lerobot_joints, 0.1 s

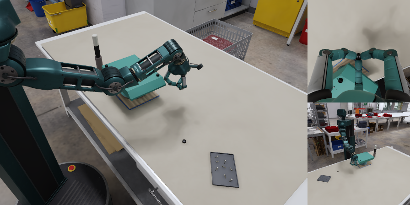R joints -45 58 57 21 -79 152, 488 476 121, -1 3 -100, -24 -97 -3, 11, tips 0 -15 135, 12 7 134, -11 7 134. Torso joints 546. Base. Camera 717 -390 813, -28 69 -67, 93 38 1
{"j1.pos": -45.4, "j2.pos": 58.4, "j3.pos": 56.6, "j4.pos": 21.0, "j5.pos": -78.7, "j6.pos": 152.4, "grip.pos": 8, "thumb_x.pos": 0.0, "thumb_y.pos": -14.8, "thumb_z.pos": 134.9, "index_x.pos": 12.0, "index_y.pos": 6.9, "index_z.pos": 134.1, "middle_x.pos": -11.3, "middle_y.pos": 6.5, "middle_z.pos": 134.1, "t1.pos": 545.9, "forward.pos": 0.0, "left.pos": 0.0, "turn_left.pos": 0.0}

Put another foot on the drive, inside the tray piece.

{"j1.pos": -49.6, "j2.pos": 62.7, "j3.pos": 50.4, "j4.pos": 21.5, "j5.pos": -76.8, "j6.pos": 150.7, "grip.pos": 0, "thumb_x.pos": 0.0, "thumb_y.pos": -11.2, "thumb_z.pos": 132.9, "index_x.pos": 5.0, "index_y.pos": 5.9, "index_z.pos": 129.2, "middle_x.pos": -4.3, "middle_y.pos": 5.5, "middle_z.pos": 130.1, "t1.pos": 545.9, "forward.pos": 0.0, "left.pos": 0.0, "turn_left.pos": 0.0}
